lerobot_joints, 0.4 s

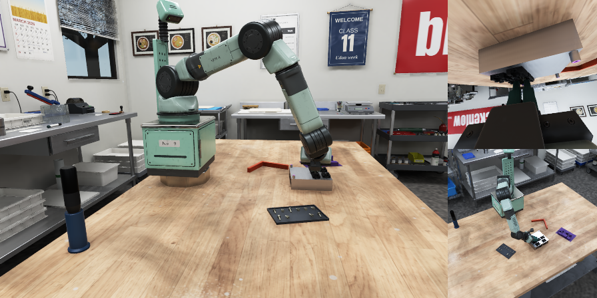R joints 28 67 15 94 53 49 31, 496 -3 72, 10 79 -61, -99 12 0, 8. Camera 391 -1065 372, -21 95 -22, 98 21 -2
{"j1.pos": 28.5, "j2.pos": 66.8, "j3.pos": 15.2, "j4.pos": 94.1, "j5.pos": 52.6, "j6.pos": 49.0, "j7.pos": 30.7, "grip.pos": 9}

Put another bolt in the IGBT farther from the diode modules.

{"j1.pos": 31.0, "j2.pos": 69.6, "j3.pos": 17.0, "j4.pos": 92.8, "j5.pos": 53.4, "j6.pos": 52.0, "j7.pos": 28.5, "grip.pos": 0}
